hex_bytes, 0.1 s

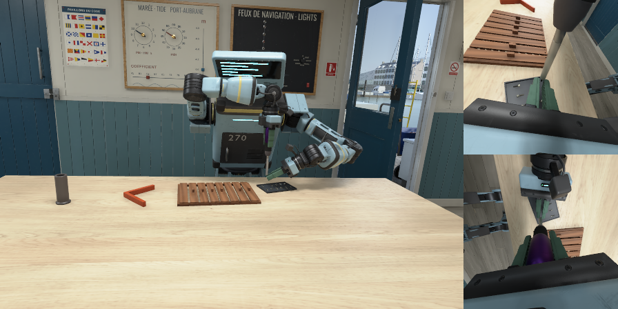R 163 238 1224, 0 100 0, 31 0 -95, 34. L 179 386 1224, -86 51 2, 3 0 100, 7. Base. Camera 1194, 1 23 97, 100 -4 0

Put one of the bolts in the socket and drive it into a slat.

800800800800800800FFF800800800800800800D91800800800
